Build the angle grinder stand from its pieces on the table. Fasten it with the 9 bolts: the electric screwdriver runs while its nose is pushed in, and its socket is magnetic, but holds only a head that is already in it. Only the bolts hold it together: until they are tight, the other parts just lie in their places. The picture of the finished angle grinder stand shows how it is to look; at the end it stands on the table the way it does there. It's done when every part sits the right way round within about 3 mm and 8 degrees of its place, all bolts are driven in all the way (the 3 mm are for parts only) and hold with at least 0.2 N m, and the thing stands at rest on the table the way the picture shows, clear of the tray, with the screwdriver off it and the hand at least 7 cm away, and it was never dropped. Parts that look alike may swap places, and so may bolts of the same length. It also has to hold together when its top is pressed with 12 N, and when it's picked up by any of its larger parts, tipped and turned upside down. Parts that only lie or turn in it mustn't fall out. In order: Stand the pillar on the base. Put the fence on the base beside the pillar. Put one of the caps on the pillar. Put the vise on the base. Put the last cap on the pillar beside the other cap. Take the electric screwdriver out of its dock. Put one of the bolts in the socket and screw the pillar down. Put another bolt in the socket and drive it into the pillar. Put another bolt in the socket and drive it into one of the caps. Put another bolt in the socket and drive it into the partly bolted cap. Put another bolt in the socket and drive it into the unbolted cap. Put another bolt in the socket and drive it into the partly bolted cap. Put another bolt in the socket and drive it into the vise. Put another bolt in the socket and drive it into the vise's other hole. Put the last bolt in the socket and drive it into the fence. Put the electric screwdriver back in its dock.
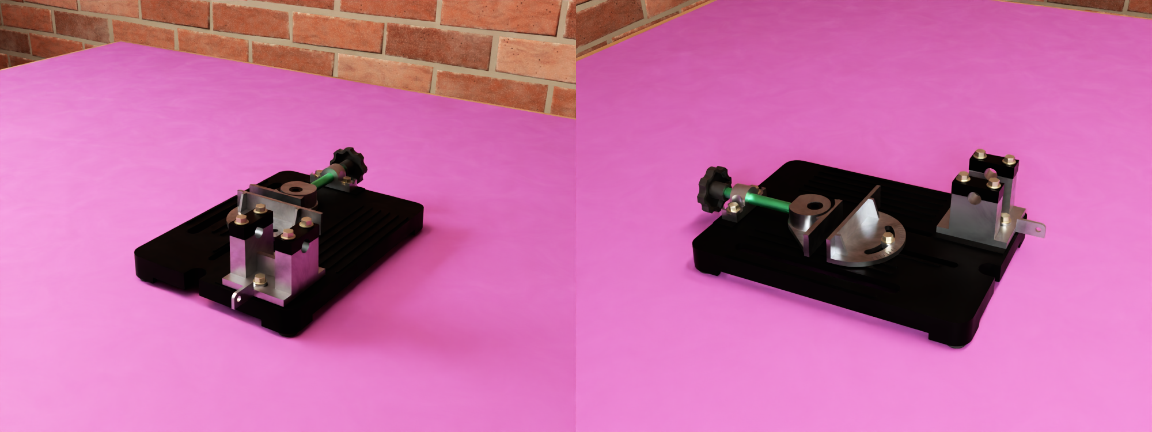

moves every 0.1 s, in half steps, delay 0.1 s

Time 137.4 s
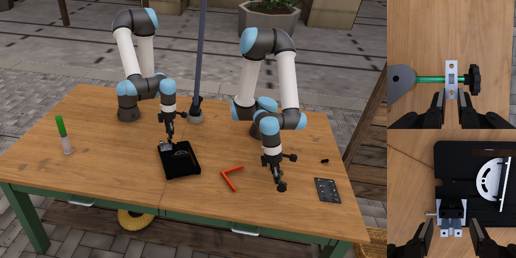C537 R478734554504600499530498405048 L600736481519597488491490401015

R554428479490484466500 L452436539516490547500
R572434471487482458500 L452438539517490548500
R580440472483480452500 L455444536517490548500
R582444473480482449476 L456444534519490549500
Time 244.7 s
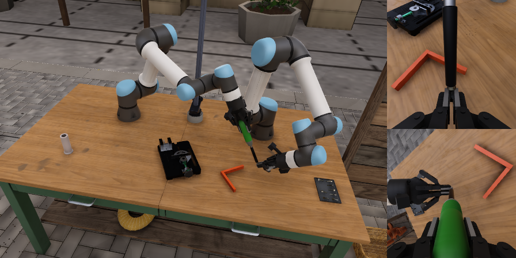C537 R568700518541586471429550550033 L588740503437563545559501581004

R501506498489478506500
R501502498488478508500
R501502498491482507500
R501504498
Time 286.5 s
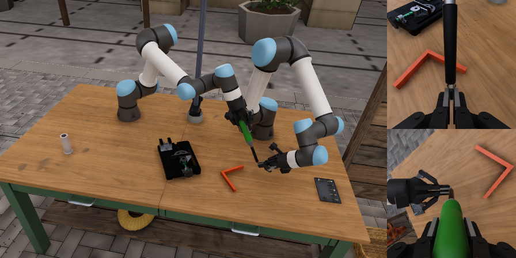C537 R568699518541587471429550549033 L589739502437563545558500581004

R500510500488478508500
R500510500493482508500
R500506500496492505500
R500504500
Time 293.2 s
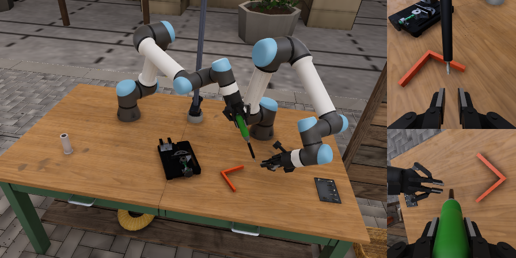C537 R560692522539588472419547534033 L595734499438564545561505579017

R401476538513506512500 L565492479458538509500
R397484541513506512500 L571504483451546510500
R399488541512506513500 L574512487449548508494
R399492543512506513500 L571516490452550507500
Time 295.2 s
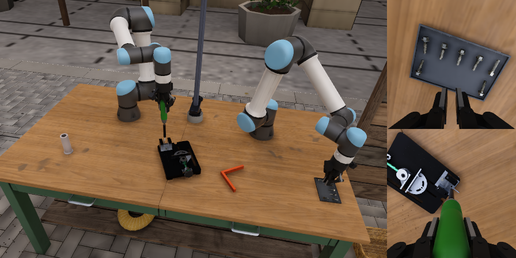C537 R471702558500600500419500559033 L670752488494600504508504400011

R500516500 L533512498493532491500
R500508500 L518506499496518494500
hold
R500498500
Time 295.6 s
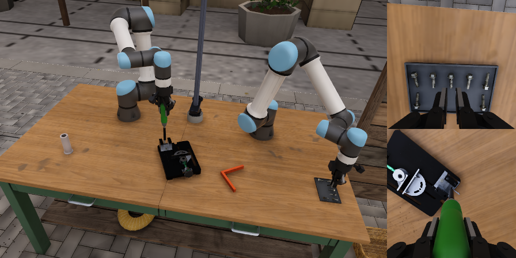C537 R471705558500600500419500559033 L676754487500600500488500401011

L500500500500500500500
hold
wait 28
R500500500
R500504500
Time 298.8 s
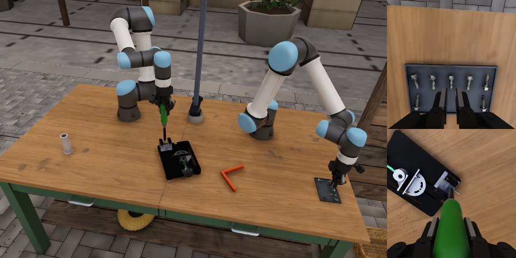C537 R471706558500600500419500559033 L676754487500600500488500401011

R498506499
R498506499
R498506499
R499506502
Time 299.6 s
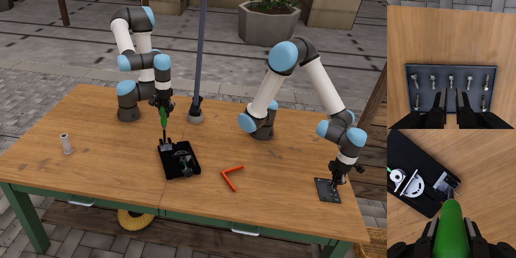C537 R471709558500600500419500559033 L676754487500600500488500401011

R501506498
R501506498
R500506500
R499504502
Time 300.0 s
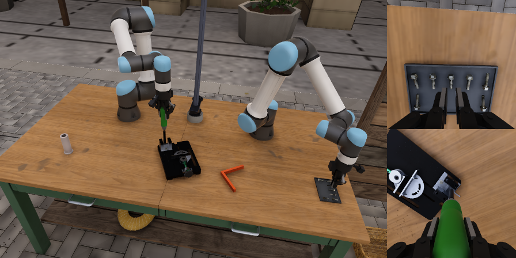C537 R471711558500600500419500559033 L676754487500600500488500401011

R500504500
R500504500
R500498500
hold
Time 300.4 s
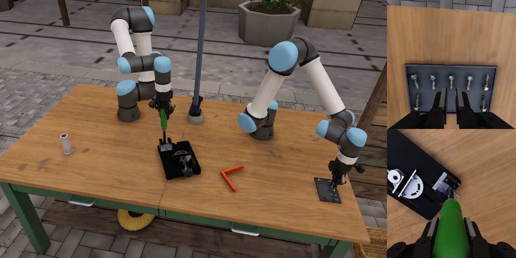C537 R471712558500600500419500559033 L676754487500600500488500401011

hold
hold
hold
hold
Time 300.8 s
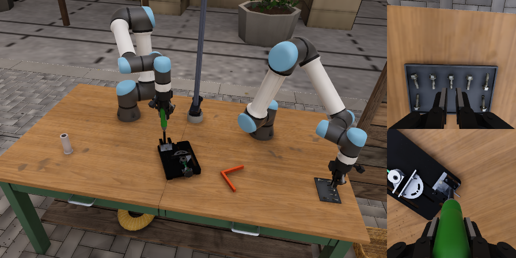C537 R471712558500600500419500559033 L676754487500600500488500401011

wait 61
R501502498
R501504498
R500506500
R499508502
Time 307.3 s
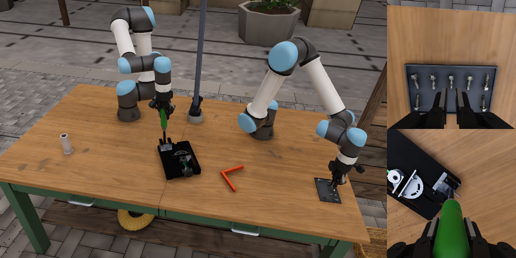C537 R471712558500600500419500559033 L676754487500600500488500401011

hold
hold
hold
hold
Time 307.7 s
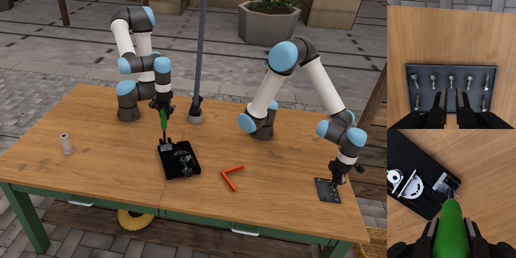C537 R471712558500600500419500559033 L676754487500600500488500401011

hold
R500506500
R500508500 L500502500
L497508501
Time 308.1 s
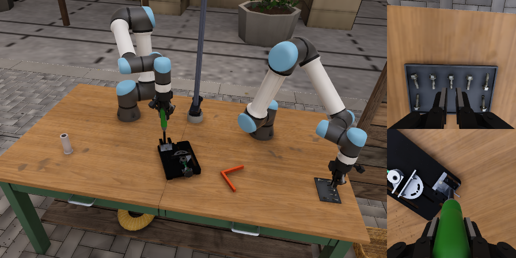C537 R471712558500600500419500559033 L676754487500600500488500401011

L497516501
R500506500 L497522501
R500508500 L497524501
L498522499
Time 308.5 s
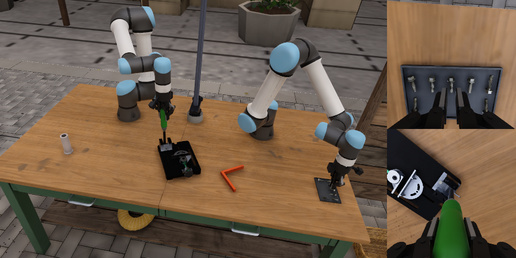C537 R471713558500600500419500559033 L676758488500600500488500401011

L500520500
L500512500
R500508500 L500506500
L503506499
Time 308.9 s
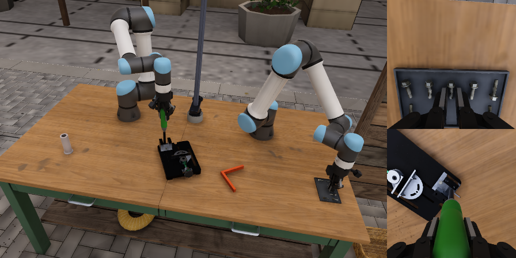C537 R471713558500600500419500559033 L676761488500600500488500401011

L502506501
hold
L500500500
R500508500 L500500500500500500489
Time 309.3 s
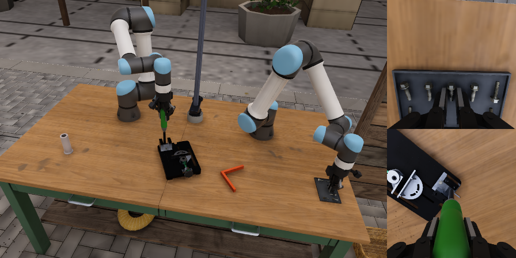C537 R471713558500600500419500559033 L676762488500600500488500401011

hold
hold
hold
hold
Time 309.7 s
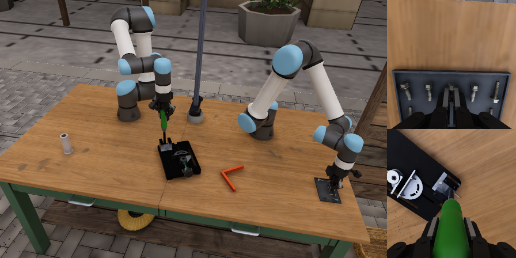C537 R471713558500600500419500559033 L676762488500600500488500401004

R500508500
hold
hold
hold
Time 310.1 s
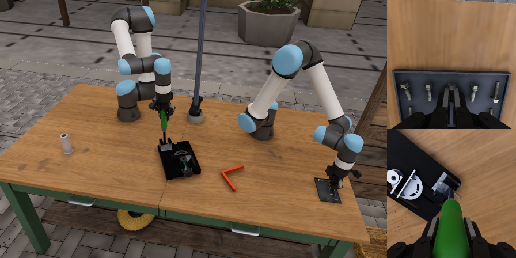C537 R471713558500600500419500559033 L676762488500600500488500401004

hold
R499508502
hold
L500492500
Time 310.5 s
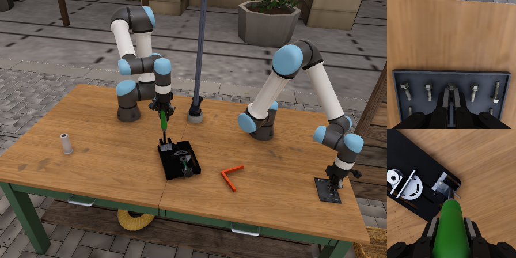C537 R471714558500600500419500559033 L676762488500600500488500401004

L500480500
R500508500 L501468498
L500464500
L500470500
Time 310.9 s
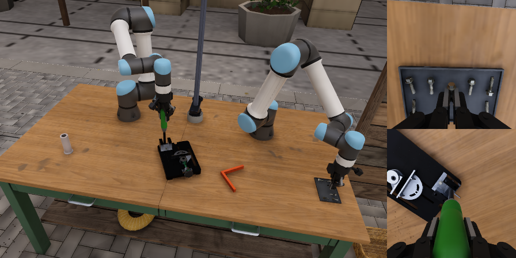C537 R471714558500600500419500558033 L676756488500600500488500401004

L500480500
R500508500 L500488500
hold
hold
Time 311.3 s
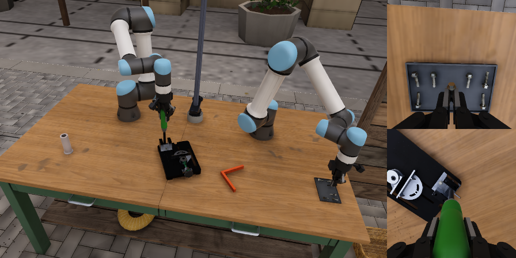C537 R471714558500600500419500558033 L676753488500600500488500401004

hold
hold
hold
hold
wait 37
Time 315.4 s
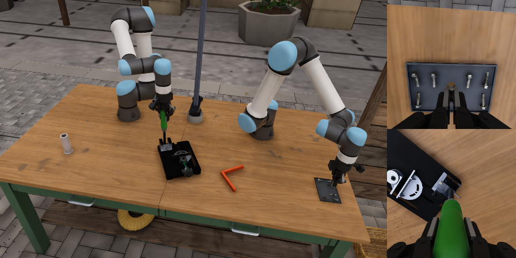C537 R471714558500600500419500559033 L676753488500600500488500401004

hold
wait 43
R500504500 L496500500500496500500
R500498500 L486498503503488503500
R498486499 L473496504506476507500
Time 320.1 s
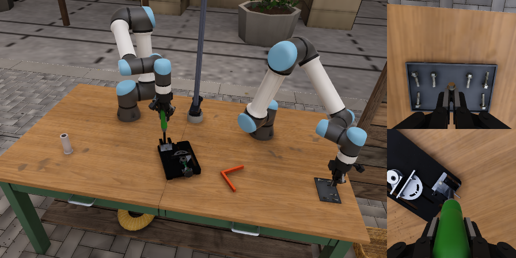C537 R471714558500600500419500559033 L676753488499600500489500401004

R500468500 L457494506508464507500
R503446499 L445492508511454511500
R505426498498500499500 L438490510514444512500
R522422489498500495500 L432492509518438514500
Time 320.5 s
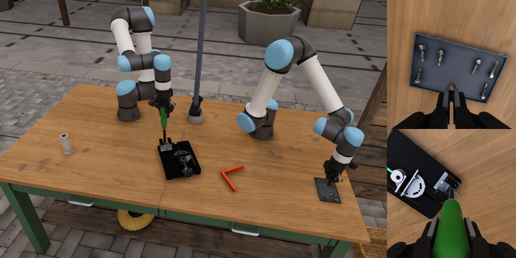C537 R471705557500600499419501559033 L665752489492600506520507402004

R555438477495500491500 L428490508521438513500
R584460469493500491500 L428490508525438512500
R596476465492500488500 L430490508528438511500
R599486462493498486500 L429492510529438509500
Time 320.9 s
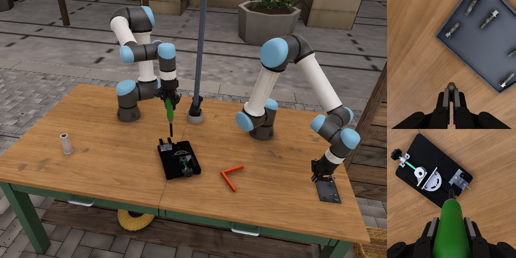C537 R484694552506600495419508558033 L650750491479597515560525424004

R601490459491498486500 L429494510531438508500
R601492457491500486500 L429494510534440507500
R601494459491500486500 L428494512535442505500
R599496462491500486500 L426492511537444504500
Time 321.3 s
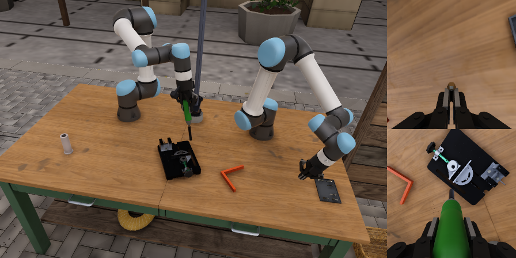C537 R503692544514599490420517557033 L636749493468592524583539461004

R597496463489500485500 L428492512538444502500
R597496463489500485500 L428490512540444501500
R599496462491500484500 L426488511543446500500
R602498461491500486500 L425488511546448499500
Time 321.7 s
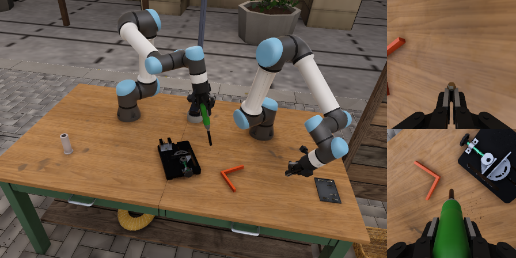C537 R527691535524595482422530555033 L619746497454582533589543517004

R599502458489500485500 L427490510546450497500
R600504456489500485500 L429492510547452495500
R600510456491500486500 L432492509543456494500
R594514460491500486500 L441492507539462494500
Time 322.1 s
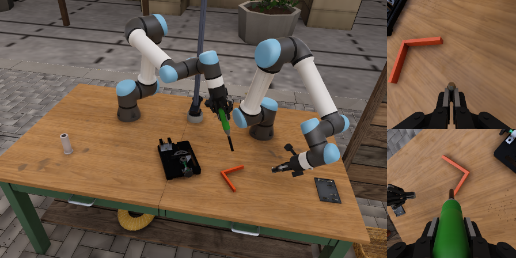C537 R549692526532592476426540553033 L603744499444572541576526559004

R581518466490500487500 L451494504535468494500
R565520472492500488500 L464496505527476496500
R543524479495500491500 L473498504519484497500
R523524486 L482498501512490498500
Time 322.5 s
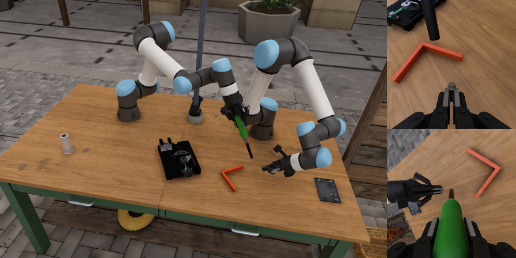C537 R565697519539588472429548551033 L593743500438565545563506578004

R512520492 L487498501509492499500
R506512496 L490498503507494499500
L495500502
hold
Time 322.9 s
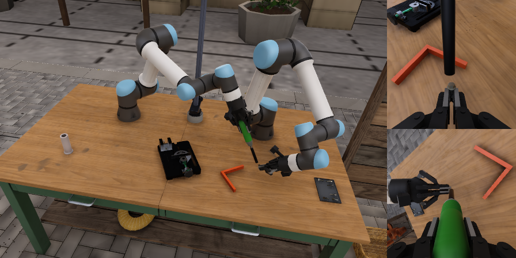C537 R568701517540587471430550551033 L591743501437563546558500581004

hold
L500498500
hold
hold
